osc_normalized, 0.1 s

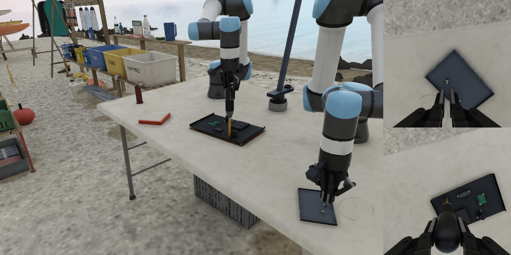R 459 86 223, 0 -1 -100, -26 -97 1, 36. L 585 603 63, 0 0 -100, -12 -99 0, 8. Camera 1263 898 590, -54 -73 -41, -79 61 -6

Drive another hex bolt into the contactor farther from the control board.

[0.000, 0.000, 0.000, 0.000, 0.000, 0.000, 0.52, 0.000, 0.000, 0.000, 0.000, 0.000, 0.000, 0.78]
